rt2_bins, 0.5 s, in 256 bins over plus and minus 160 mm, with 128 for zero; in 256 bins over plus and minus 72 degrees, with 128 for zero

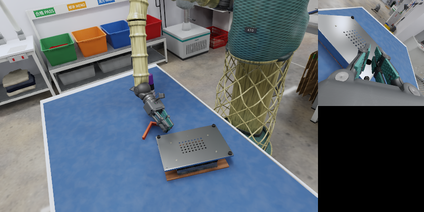R 791 -129 167, 30 86 -41, 94 -19 29, 15. Base. Camera 1325 319 831, -58 -53 -61, -61 78 -9

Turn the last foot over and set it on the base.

0 209 169 128 169 143 149 255 128 128 128
